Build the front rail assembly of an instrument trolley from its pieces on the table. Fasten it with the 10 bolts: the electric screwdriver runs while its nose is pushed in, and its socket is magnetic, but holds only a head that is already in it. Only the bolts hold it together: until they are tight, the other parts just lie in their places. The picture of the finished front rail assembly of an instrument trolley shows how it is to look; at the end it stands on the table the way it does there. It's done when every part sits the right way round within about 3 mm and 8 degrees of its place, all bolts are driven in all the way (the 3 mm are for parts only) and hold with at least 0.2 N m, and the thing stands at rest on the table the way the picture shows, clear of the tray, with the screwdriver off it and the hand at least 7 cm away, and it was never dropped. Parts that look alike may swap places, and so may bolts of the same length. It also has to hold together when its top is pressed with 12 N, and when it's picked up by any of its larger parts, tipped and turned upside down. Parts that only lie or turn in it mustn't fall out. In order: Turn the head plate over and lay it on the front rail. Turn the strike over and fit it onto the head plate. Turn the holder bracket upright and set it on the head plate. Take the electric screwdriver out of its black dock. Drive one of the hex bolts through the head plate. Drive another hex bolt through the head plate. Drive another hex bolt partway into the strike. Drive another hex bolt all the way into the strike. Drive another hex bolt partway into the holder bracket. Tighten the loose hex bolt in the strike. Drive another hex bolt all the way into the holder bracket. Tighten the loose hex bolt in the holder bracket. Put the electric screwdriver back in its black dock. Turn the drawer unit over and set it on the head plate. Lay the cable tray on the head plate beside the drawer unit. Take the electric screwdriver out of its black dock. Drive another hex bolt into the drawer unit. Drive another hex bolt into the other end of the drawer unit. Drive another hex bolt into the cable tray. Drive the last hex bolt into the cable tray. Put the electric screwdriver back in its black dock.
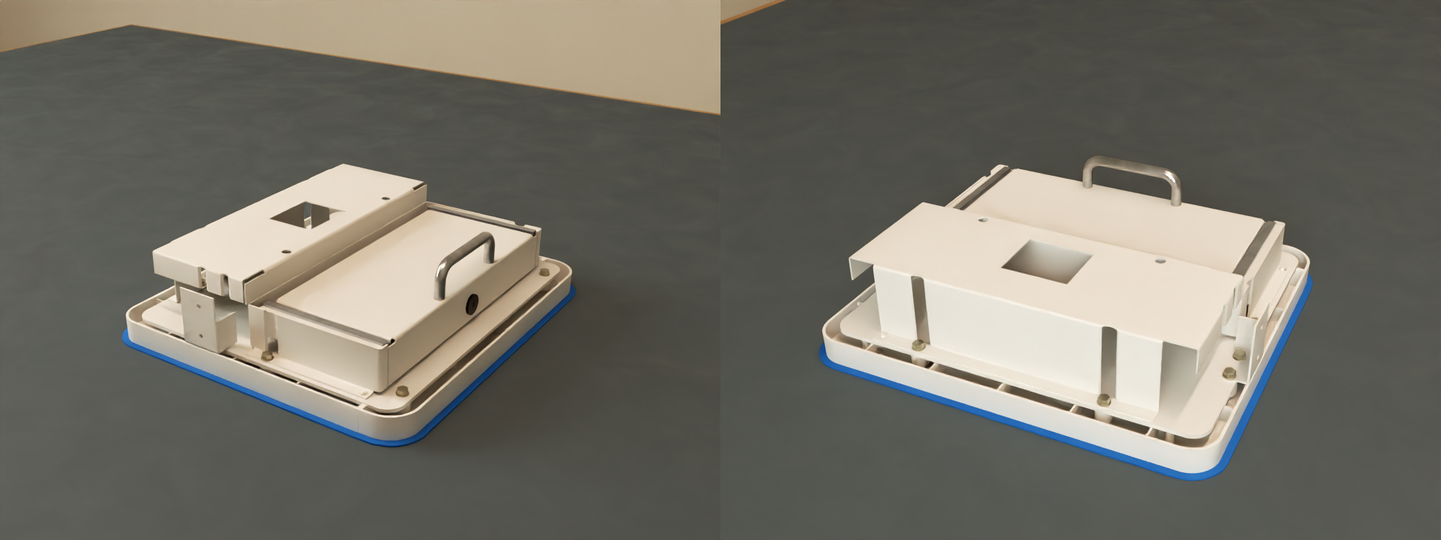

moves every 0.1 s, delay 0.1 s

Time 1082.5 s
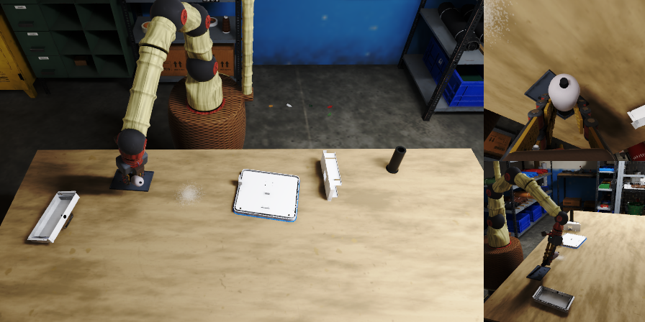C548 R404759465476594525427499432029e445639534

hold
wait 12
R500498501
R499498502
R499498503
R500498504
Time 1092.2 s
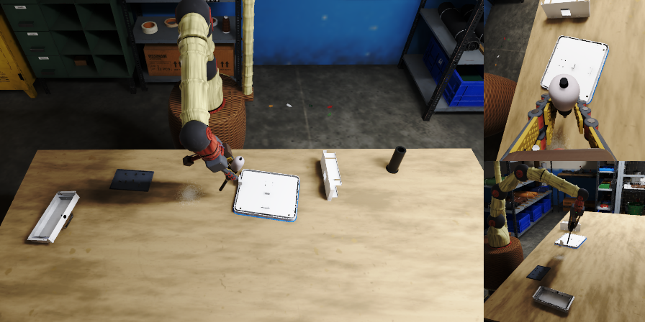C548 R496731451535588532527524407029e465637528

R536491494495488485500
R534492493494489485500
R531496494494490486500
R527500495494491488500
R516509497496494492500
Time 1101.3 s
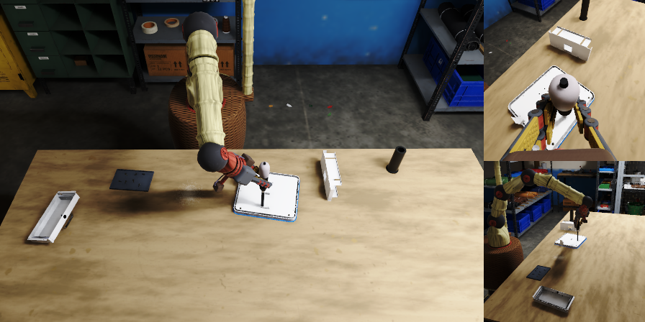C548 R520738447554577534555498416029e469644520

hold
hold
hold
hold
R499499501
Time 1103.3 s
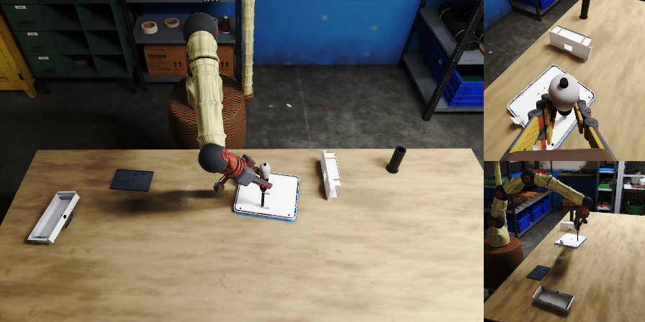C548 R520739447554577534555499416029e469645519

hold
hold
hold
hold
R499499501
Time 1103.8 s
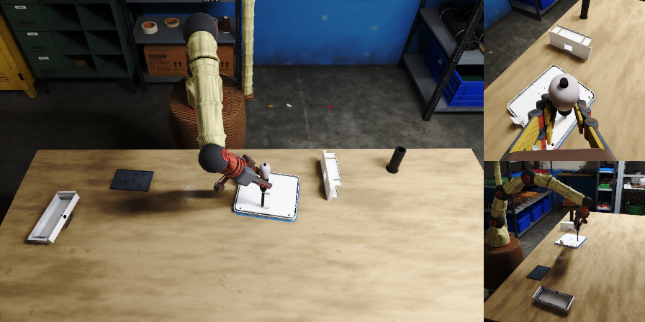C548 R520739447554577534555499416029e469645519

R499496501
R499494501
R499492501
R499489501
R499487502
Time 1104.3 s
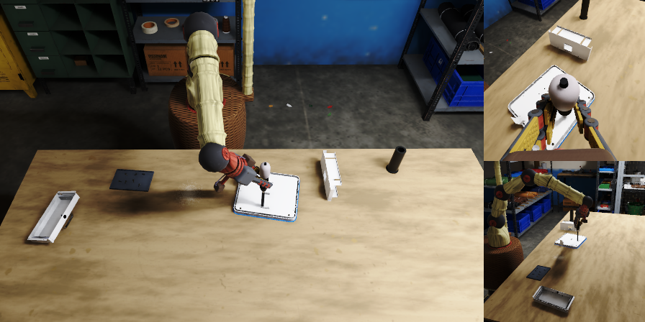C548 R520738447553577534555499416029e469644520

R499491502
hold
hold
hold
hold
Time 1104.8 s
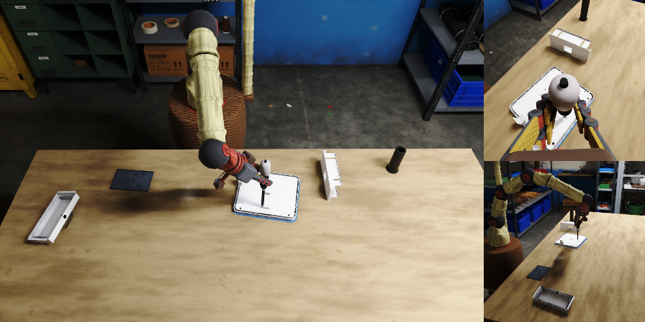C548 R520735447553578534555499416029e469643521

hold
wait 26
R497495501
R493488501
R484482499
R469483498
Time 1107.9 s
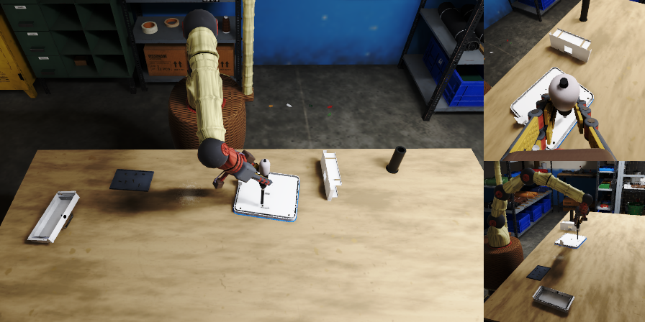C548 R519734447553578534555499416029e469642521

R459489497
R458495496
R468501496501499500500
R484509498
R496513500500499500500
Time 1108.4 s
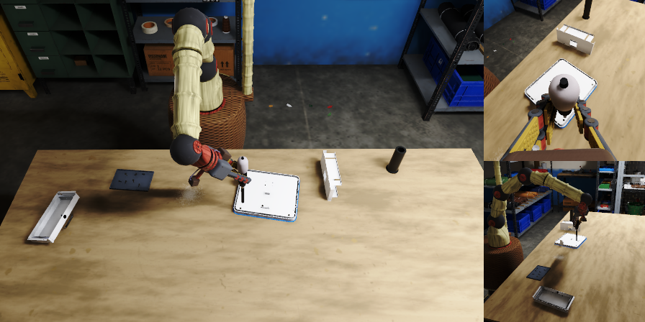C548 R501730444554577534555499416029e462642521

hold
hold
hold
hold
hold
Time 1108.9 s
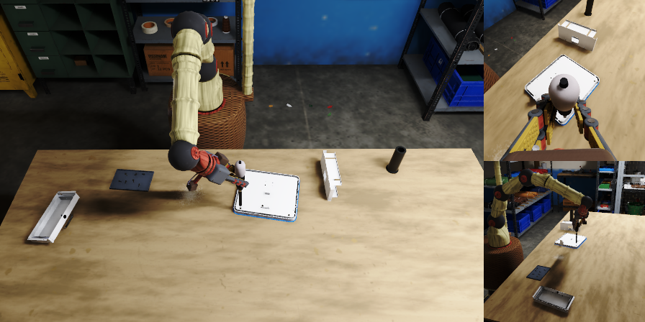C548 R500734444553577535556499417029e461643519

R499498501
hold
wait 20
R499498501
R499500501
R499503501
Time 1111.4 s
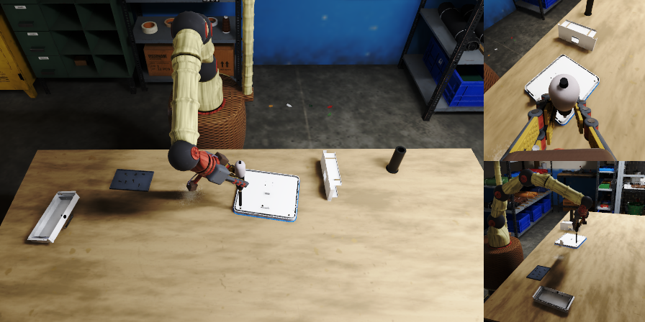C548 R500734444553577535556499417029e461643519

R498505502
R498505502
R499502502
hold
R499498501
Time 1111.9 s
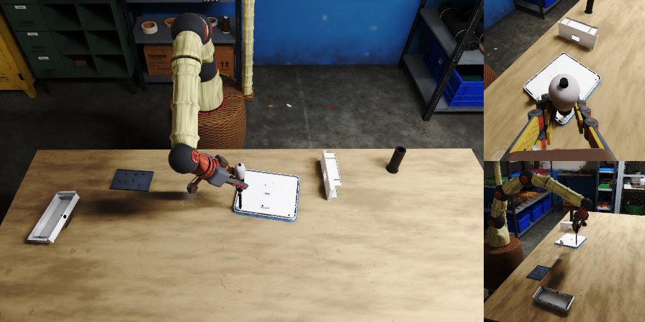C548 R500737444553577535556499417029e461644519

hold
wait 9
R499499502
R500500502
R500501501
R500500501
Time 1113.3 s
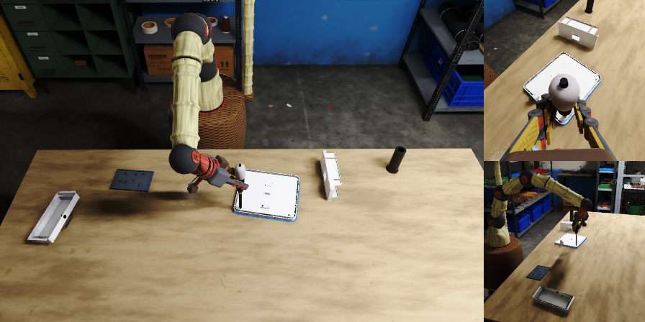C548 R501738445553577535556499417029e461644519

R499500501
R499500501
R499501501
R499498501
hold
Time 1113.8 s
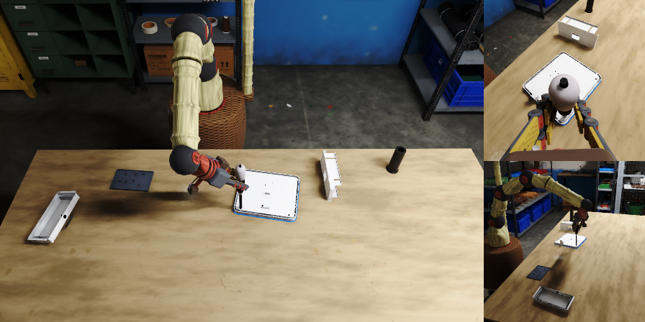C548 R501738445553577535556499417029e461645518

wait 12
R499499501
R499500501
R499502501
hold
R499502502
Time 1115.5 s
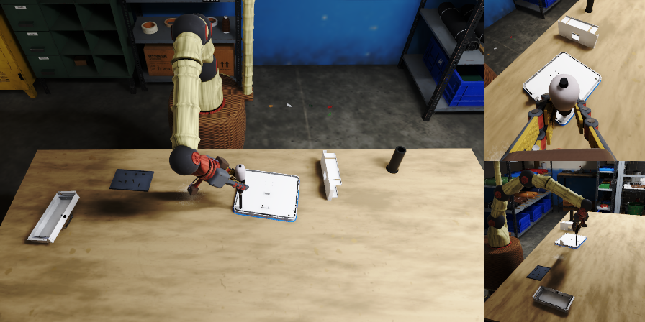C548 R501739444553577535556499417029e461645518

R499502502
hold
R500502501
hold
hold
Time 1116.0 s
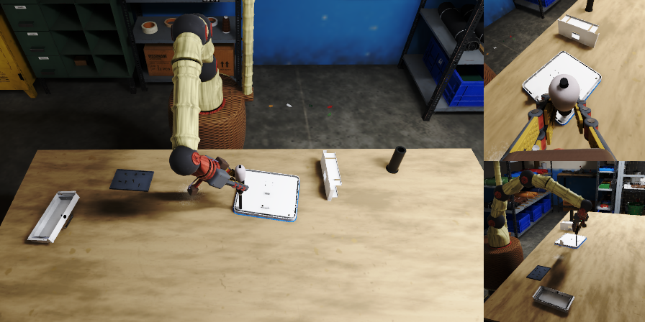C548 R501740445553577534556499417029e461645518

R499502502
hold
hold
R500502502
hold
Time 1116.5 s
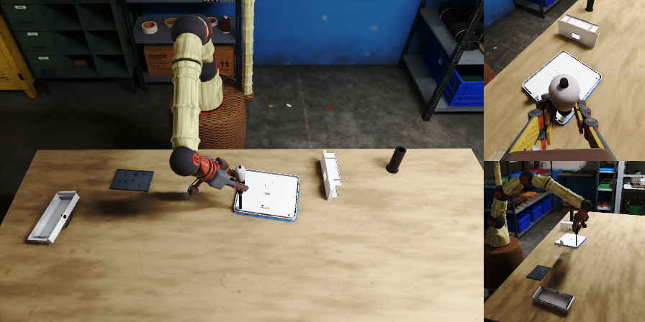C548 R501740444553577535556499417029e461645518

hold
hold
R499503502
hold
hold
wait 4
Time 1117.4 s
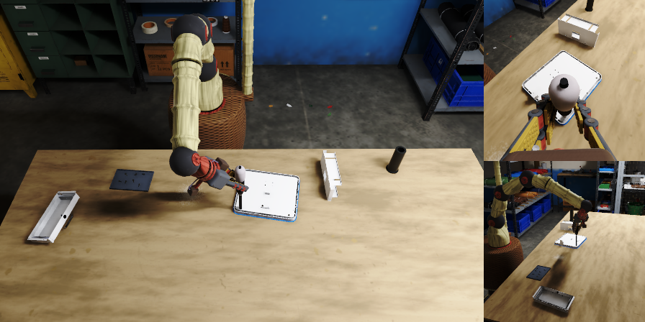C548 R500740445553577534556499417029e461645518

hold
R500500501
R500497501
R500495502
R499493502
R499491502
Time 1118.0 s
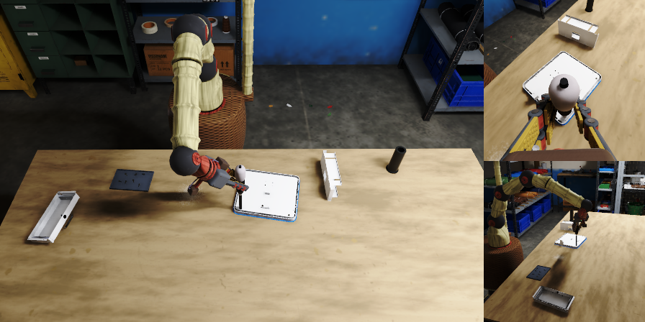C548 R501739444553577535556499417029e461645518

R499488501
R498489501
hold
hold
hold
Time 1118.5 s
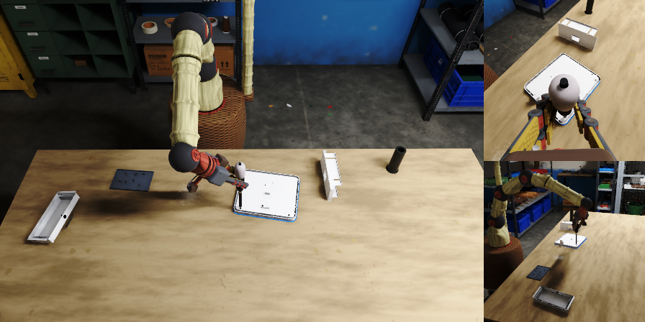C548 R500736445553577535556499417029e461644519

hold
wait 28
R499492499501503502500
R499486498504506505500
R496487495507513511500
R494496493510519516500
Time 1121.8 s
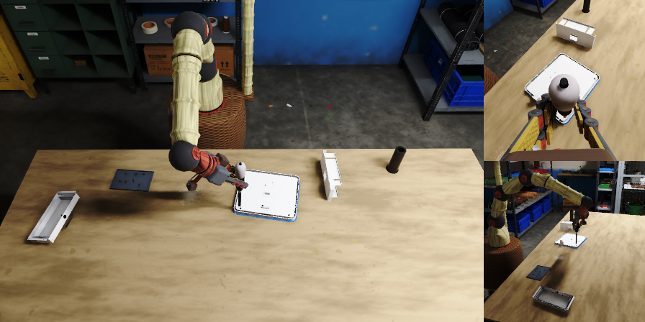C548 R500734444552578534552503415029e462643519

R491503492512523519500
R487506491512525519500
R483506491510526519500
R481507492509527520500
R479507491508527520500
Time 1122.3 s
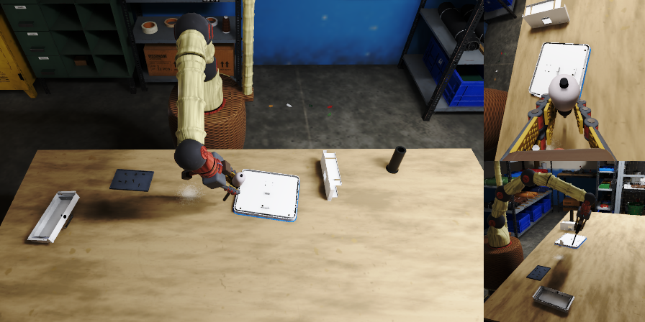C548 R495736439538587532507532405029e464644517

R476508491507527519500
R472510492505528519500
R469510494504529519500
R465508496504529519500
R462506497503529519500
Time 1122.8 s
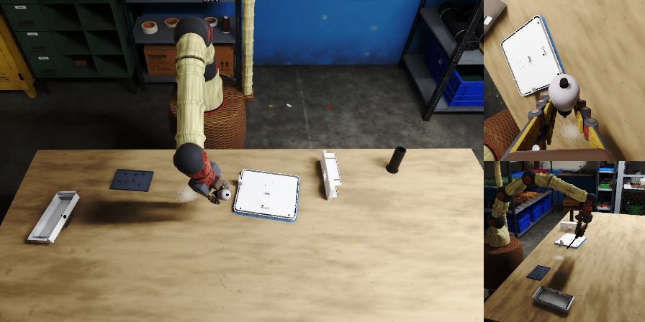C548 R482742434520594527448534422029e463645515

R461505499501529519500
R460503501500529518500
R457501504499529518500
R454499506498529518500
R454497509497529518500
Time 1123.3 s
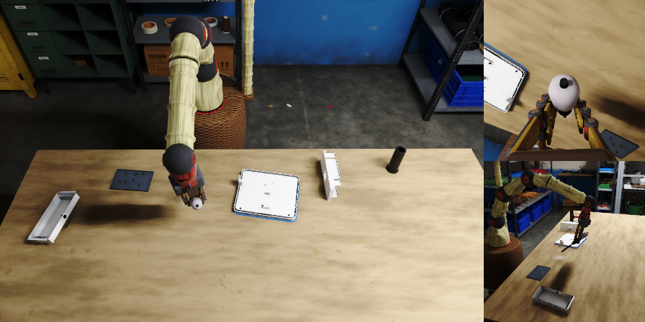C548 R462745433502597523408510463029e460644516

R454495511496530518500
R455494514494530517500
R457492516493529517500
R458489519492529517500
R459487521492529517500
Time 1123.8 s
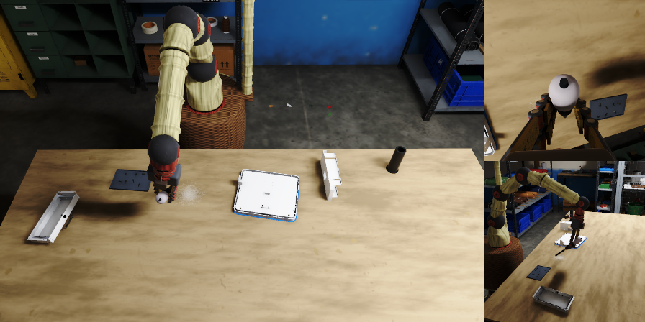C548 R438744438482597518404479518029e456640523

R461486524490529516500
R462486525489528516500
R465485528488528516500
R468484529487528515500
R470485532486528515500
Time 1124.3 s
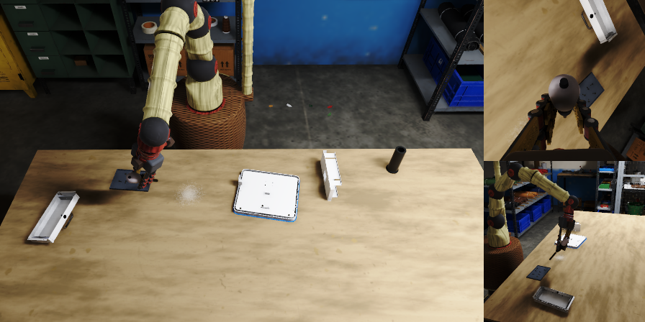C548 R417739449463592514436464568029e453633535

R472487534485527515500
R475489535484526515500
R479490536483526514500
R482493535482525513500
R486497533483522512500
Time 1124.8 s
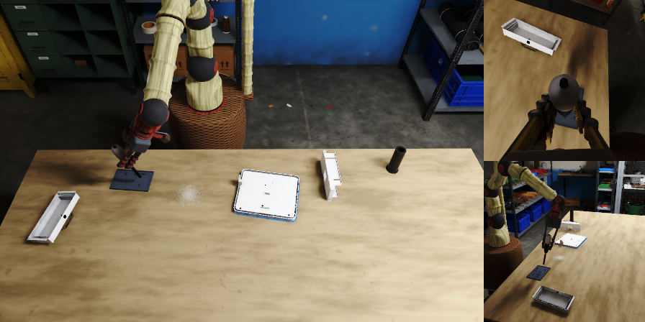C548 R402733466446583510487480597029e454627552

R491505524488515509500
R496513514494508505500
R499512505
R500505502500501500500
hold
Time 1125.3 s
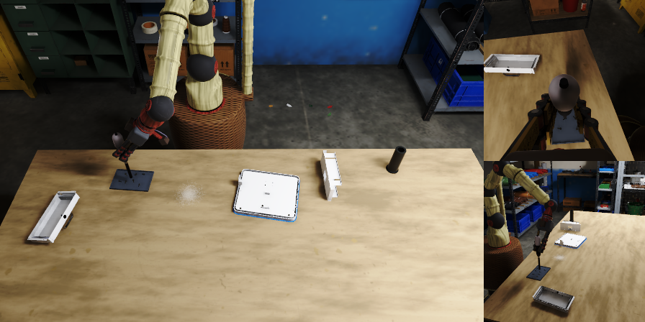C548 R397737476437577508512499599029e455628559

hold
hold
hold
hold
hold
